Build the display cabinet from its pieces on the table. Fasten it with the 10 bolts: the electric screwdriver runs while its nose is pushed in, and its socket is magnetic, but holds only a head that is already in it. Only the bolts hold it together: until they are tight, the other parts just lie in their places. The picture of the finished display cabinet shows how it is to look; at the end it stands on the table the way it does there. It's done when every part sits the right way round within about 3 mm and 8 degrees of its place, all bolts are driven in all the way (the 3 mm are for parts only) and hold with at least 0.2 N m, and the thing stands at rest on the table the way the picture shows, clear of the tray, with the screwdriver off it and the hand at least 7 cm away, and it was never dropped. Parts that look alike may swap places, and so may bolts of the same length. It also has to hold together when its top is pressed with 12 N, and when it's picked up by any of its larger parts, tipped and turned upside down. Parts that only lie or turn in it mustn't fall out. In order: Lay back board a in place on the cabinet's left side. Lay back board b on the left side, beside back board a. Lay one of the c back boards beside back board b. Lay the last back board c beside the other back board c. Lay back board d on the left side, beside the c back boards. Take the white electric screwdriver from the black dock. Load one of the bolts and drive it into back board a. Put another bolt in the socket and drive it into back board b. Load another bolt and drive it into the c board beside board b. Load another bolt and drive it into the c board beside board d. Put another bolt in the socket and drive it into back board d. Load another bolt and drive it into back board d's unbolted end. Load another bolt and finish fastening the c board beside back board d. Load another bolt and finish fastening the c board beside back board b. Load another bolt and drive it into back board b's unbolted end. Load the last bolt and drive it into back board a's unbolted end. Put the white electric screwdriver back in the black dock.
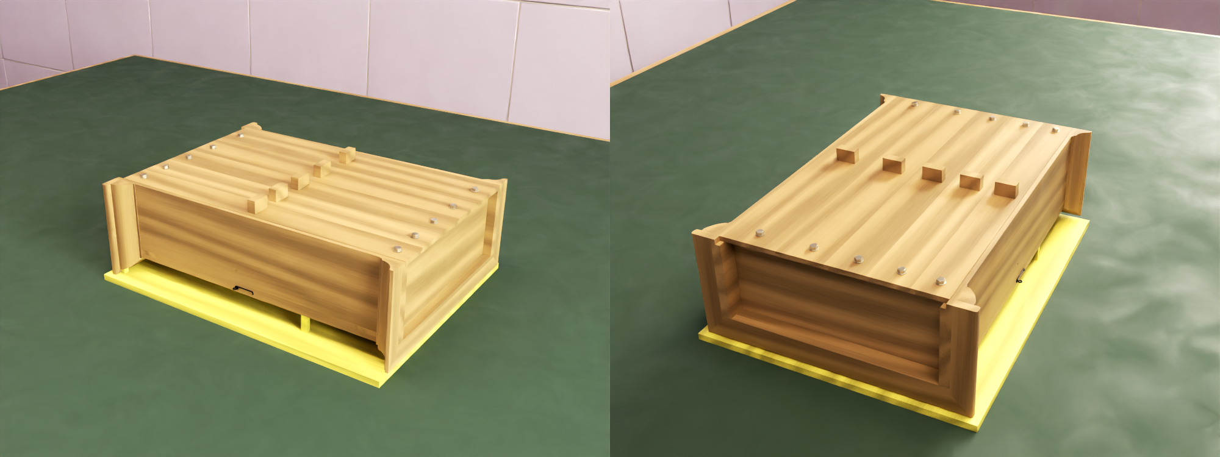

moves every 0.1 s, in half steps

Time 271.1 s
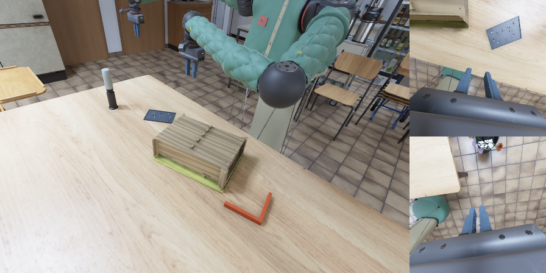C539 R398600620501600499423501564009e497522697 L494601479501600500423501564030e559555371

L498498499
L485498500
L471496501
L458496501500498500500
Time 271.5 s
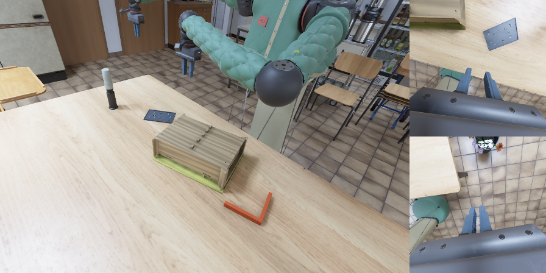C539 R398600620501600499423501564009e497522697 L489601479501600500423501564030e557555373

L443496505500496500500
L421496508499496502500
L407496506499494502536
L403494507500494500500
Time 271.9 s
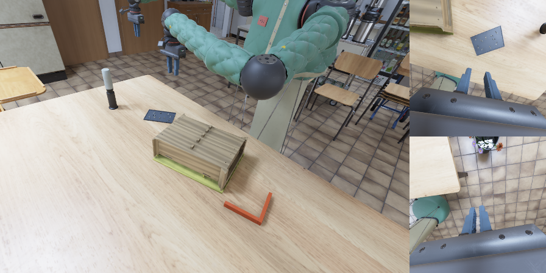C539 R398600620501600499423501564009e497522697 L471601481501600500421501561030e548554379

L399492506501494502500
L394492503501494502500
L396492501499492502500
L397490506499492502500
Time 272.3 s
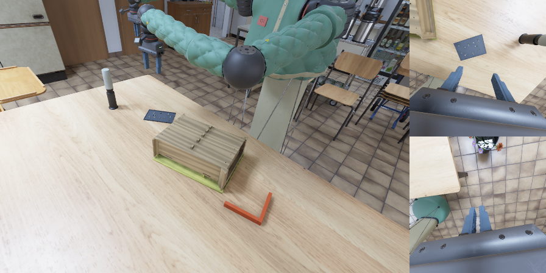C539 R398600620501600499423501564009e497522698 L447600482502600500418501557066e536552390

L400490509499494502500e442486563
L400490504499492504500
L401490500499492504500
L398490502501492502500
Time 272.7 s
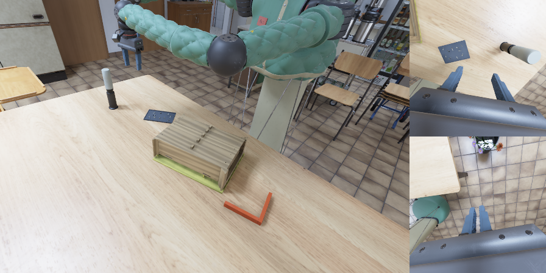C539 R398600620501600499423501564009e498523698 L424598483501600500415501552066e525549403

L398494504501494502500
L401496505499494502500e445484591
L410498503499494504500
L419500501499496504500
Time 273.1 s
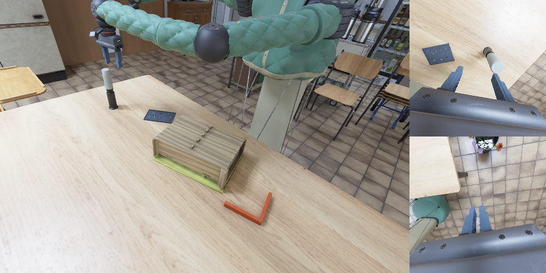C539 R398600620501600499423501564009e498522698 L403599484501600501412500548066e515546419

L430502500
L444502502499498502500
L460504502
L477510500
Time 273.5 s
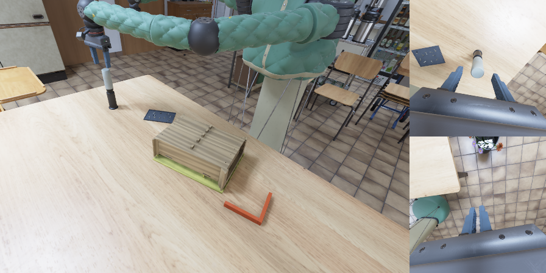C539 R398600620501600499423501564009e498522698 L391600485501600501412500547066e509545433

L492510500
L500504500
L502498499
hold
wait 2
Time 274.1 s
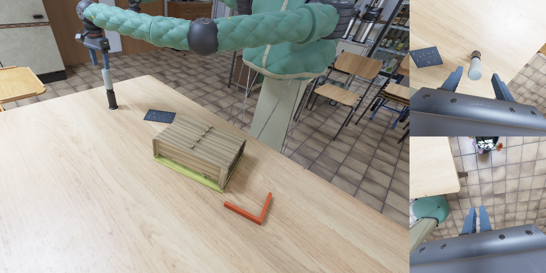C539 R398600620501600499423501564009e498522698 L390602485500600501412500547066e508545435

hold
L504496499
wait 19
L508502502
L511512505
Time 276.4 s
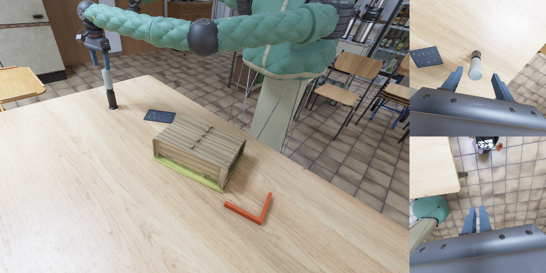C539 R398600620501600499423501564009e498522698 L391603485500600501412500547066e508546434

L514528508
L514544510e495524526
L511558507
L508564502
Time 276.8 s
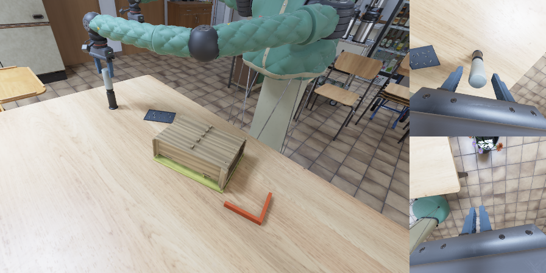C539 R398600620501600499423501564009e498522698 L392614487500600501412500547066e509551434

L506562500
L504554499
L502536499
L504524501
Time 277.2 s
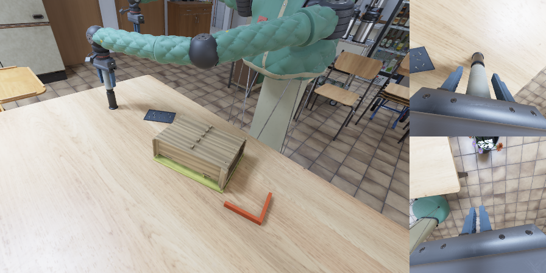C539 R398600620501600499423501564009e498522698 L393625487501600501412500547066e510557436

L504512501
L506504500
L504502499
hold
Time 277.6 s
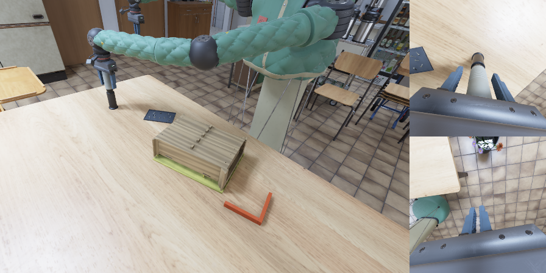C539 R398600620500600499423501564009e498522698 L393627487500600501412500547066e510559436

hold
L504498499500498500460
L504498499500498500460
L504498501500500500460
L504498501500500500460
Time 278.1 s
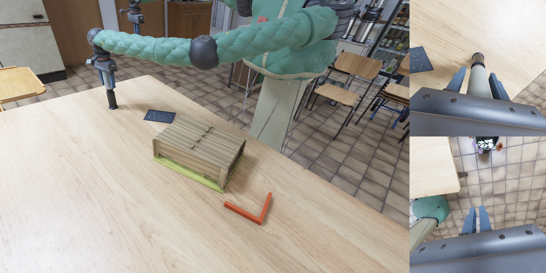C539 R398600620501600499423501564009e497522698 L393627487500600501412500547042e510559436

L504498499500500500460
L505498497500500500490
L505498497500500500490
L505498497500500500490
hold
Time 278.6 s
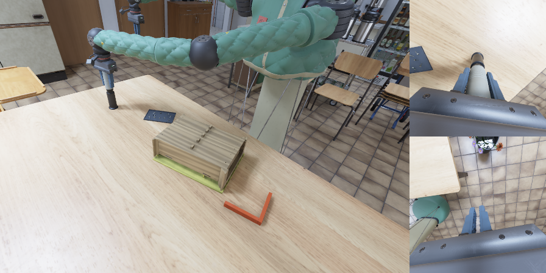C539 R398600620500600499423501564009e498522698 L393627487500600501412499547037e510559436

hold
hold
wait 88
R506494491 L504488499
R511490482 L504476499e487484527
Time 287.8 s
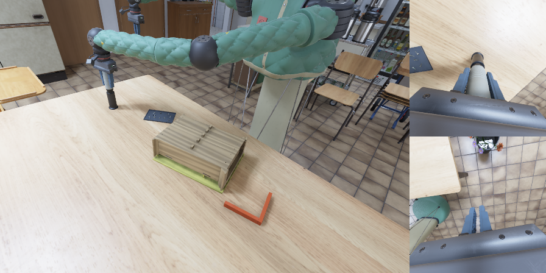C539 R399600619501600499423501564009e497522698 L393626487500600501412499547037e510559436

R519492466 L502454499
R526498447 L502432499
R533506430 L504416501
R536510419 L504402501
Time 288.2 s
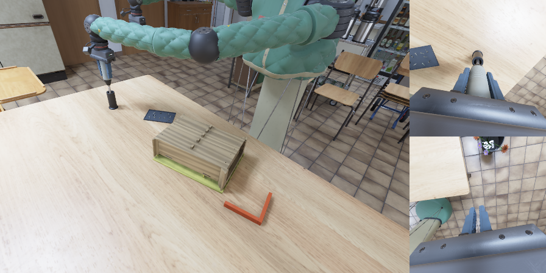C539 R404601607500600499423501564009e494524696 L393612487500600501412499547037e509552434

R538514413 L506394500e486450513
R542518406 L512392495
R545518402 L530408481
R546520398 L552428466
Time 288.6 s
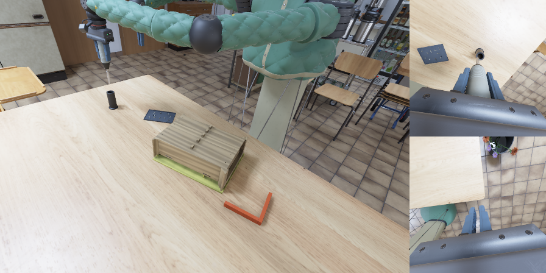C539 R413605586500600499423501564009e486529690 L397591484500600500412499547037e510542428

R543520400 L569460450e529494437
R541518399500500500540 L576480441
R541518401500500500540 L580490441
R541520409500500500540 L583490445e543510433
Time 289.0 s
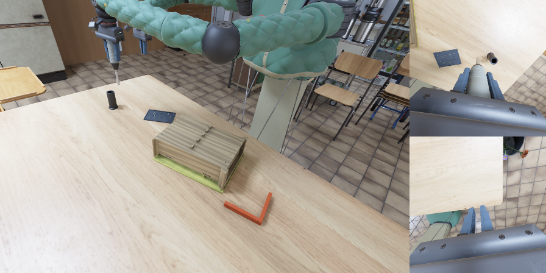C539 R421610564500600500423500564024e475536680 L413587472499600501412499547037e520542408

R541520407500500500540e442544437 L584488448
R539518407500500500540 L582490449
R540518403500500500540 L583494443
R543522402500500500536 L584498440
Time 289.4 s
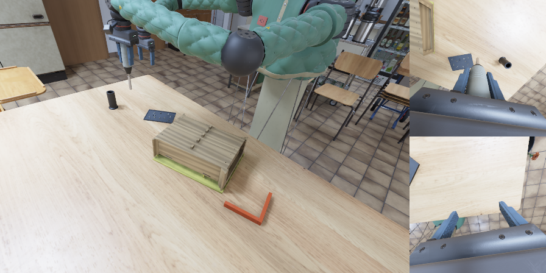C539 R429616543501600500423500564104e463545667 L430586460499600501412499547037e534543391

R543520402 L584496442e557508441
R540518403e450544416 L581492443
R540516403 L584490442
R540514403 L588492441
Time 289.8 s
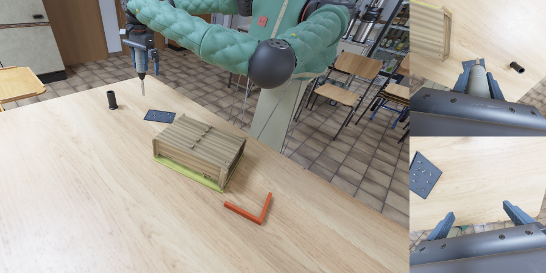C539 R437619524500600500423500564110e453554650 L446585449499600501412499547037e549543376

R542520406 L587494445
R540518405 L582490447
R540520403 L583490445
R537518406e471536399 L581492443e573500457
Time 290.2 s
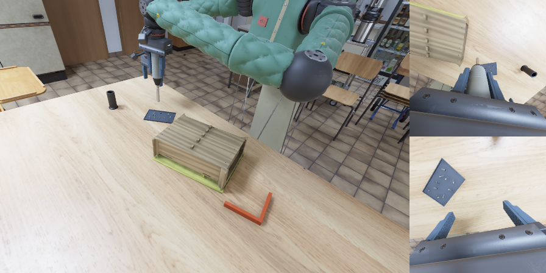C539 R446625500501600500423500564110e446564630 L466584435499600501412499547037e567544364

R539516407 L581492445
R541516409 L579492451
R539520415 L584492448
R532520426 L585492444
